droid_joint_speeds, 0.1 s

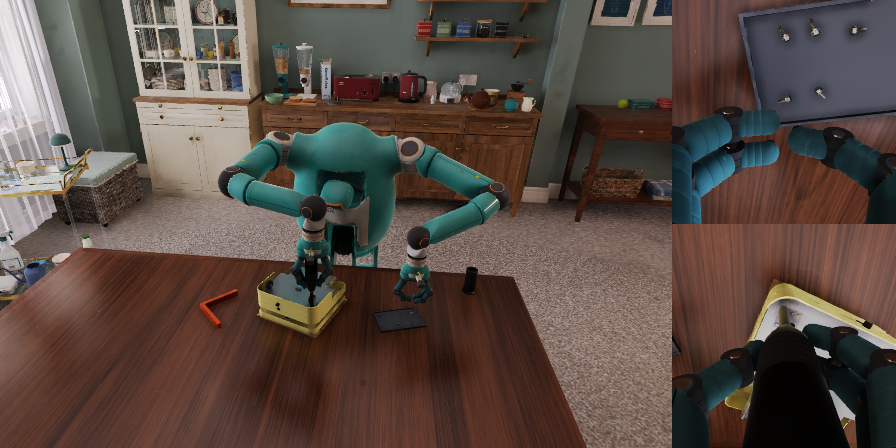R joints 92 36 -72 84 -92 91 -29, 494 -53 185, 0 -3 -100, 9 -100 3, 22, tips 0 -19 146, 12 21 146, -12 18 146. L joints 59 68 -68 117 -108 77 -21, 371 252 47, 0 0 -100, 12 -99 0, 5, tips 0 11 129, 12 -11 130, -12 -11 130. Torso joints 480. Base. Camera 1551 108 922, -89 -8 -46, -9 100 1

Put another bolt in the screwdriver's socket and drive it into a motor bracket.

[0.02, 0.00, 0.01, -0.02, 0.01, 0.01, -0.02, 0.94, 0.000, 0.000, 0.000, 0.000, 0.000, 0.000, 0.000, 0.000, 0.000, 0.00, 0.00, 0.00, 0.00, 0.00, 0.00, 0.00, 0.96, 0.000, 0.000, 0.000, 0.000, 0.000, 0.000, 0.000, 0.000, 0.000, 0.000, 0.000, 0.000, 0.00]
